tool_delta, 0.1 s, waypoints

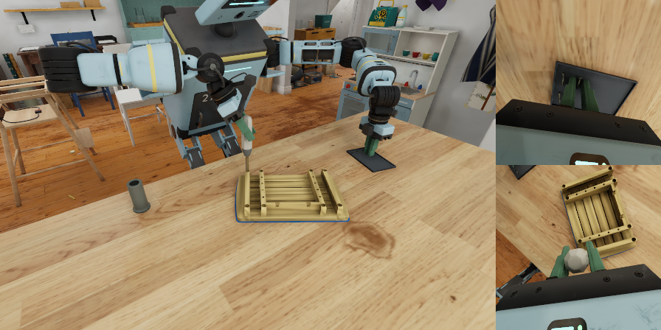R 4 332 676, 51 86 -5, -9 0 -100, 30. L 445 491 836, 0 100 0, 33 0 -94, 12. Base. Camera 506, -1 55 84, 100 1 0

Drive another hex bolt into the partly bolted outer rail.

R505500491500499500470 L500500500500500501488 B500500500
